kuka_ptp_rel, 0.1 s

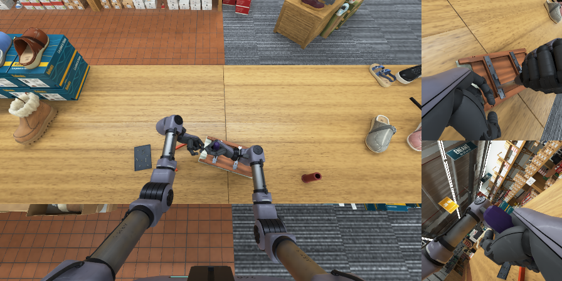R joints 6 -4 79 95 -80 -10, 413 30 968, -45 89 7, 89 44 13, 0, tips 35 64 103, 21 39 66, 5 38 66, -11 34 63, -26 31 60. L joints 28 -7 60 36 -102 2, 441 61 868, -80 -40 -44, -60 53 60, 3, tips 16 -33 109, 22 -60 110, 5 -43 74, -11 -40 66, -27 -38 59. Torso joints 558. Base. Head 0 69. Camera 216 0 1645, 36 0 -93, 0 -100 0

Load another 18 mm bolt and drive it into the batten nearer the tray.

R: PTP_REL {A1 -0.31, A2 0.09, A3 0.73, A4 0.27, A5 0.08, A6 0.20}
L: PTP_REL {A1 -2.42, A2 1.36, A3 4.89, A4 0.70, A5 -0.10, A6 1.70}
L: GRIP(0.0)
L: SET_thumb({thumb_x 0.5, thumb_y -2.5, thumb_z -0.6})
L: SET_index({index_x 0.0, index_y 2.6, index_z -1.1})
L: SET_middle({middle_x 0.0, middle_y 0.0, middle_z -2.1})
L: SET_ring({ring_x 0.3, ring_y 0.6, ring_z -1.3})
